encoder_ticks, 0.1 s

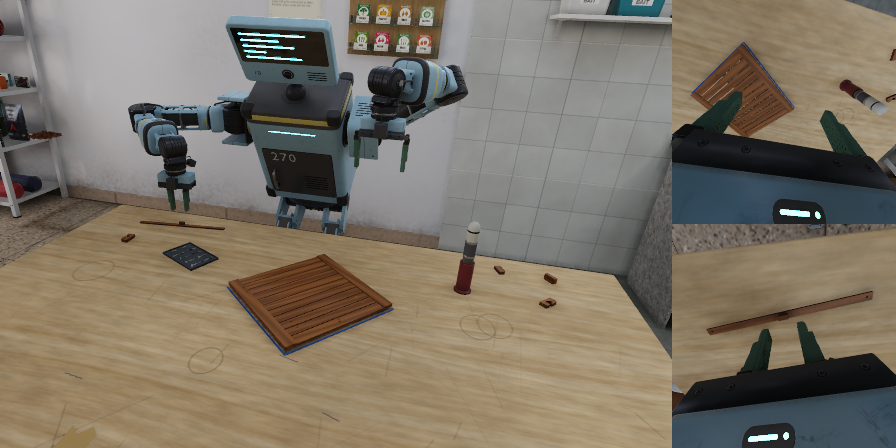R joints 117 78 -95 133 -97 84 -132, 367 -334 73, -1 0 -100, -13 99 0, 37. L joints -1 129 46 98 123 -92 34, 480 346 329, 0 0 -100, 0 100 0, 110. Torso joints 356. Base. Camera 1576 476 646, -89 -19 -41, -23 97 4
3374,2931,966,3564,950,3004,547,37,2036,3519,2570,3159,3451,1002,2431,110,356,0,0,2048

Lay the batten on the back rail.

3366,2929,962,3562,938,2996,549,37,2036,3519,2570,3159,3450,1002,2431,110,356,0,0,2048
